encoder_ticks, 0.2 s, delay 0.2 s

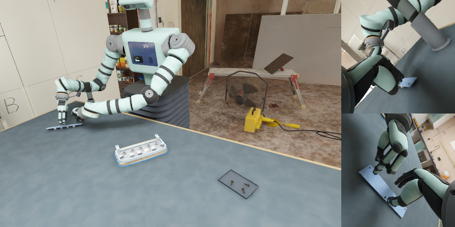R joints 19 28 0 105 69 -89 -8, 504 -267 41, 15 -10 -98, 71 70 4, 37, tips 12 14 104, 18 64 105, 4 64 105. L joints 55 -2 -45 54 104 -49 -56, 457 -220 34, 0 -50 -87, 1 87 -50, 0, tips 17 -37 68, 15 -40 105, 5 -37 62. Torso joints 230. Base. Camera 1030 767 549, -75 -49 -44, -53 85 -4
2261,2366,2048,3242,2832,1038,1959,37,12,14,104,18,64,105,4,64,105,2670,2020,1532,2658,3236,1489,1405,0,17,-37,68,15,-40,105,5,-37,62,230,0,0,2048

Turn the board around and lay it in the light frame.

2262,2362,2044,3232,2825,1050,1942,37,13,15,105,18,64,105,4,64,105,2678,2026,1495,2627,3292,1520,1352,0,18,-37,68,15,-41,105,5,-37,62,230,0,0,2048
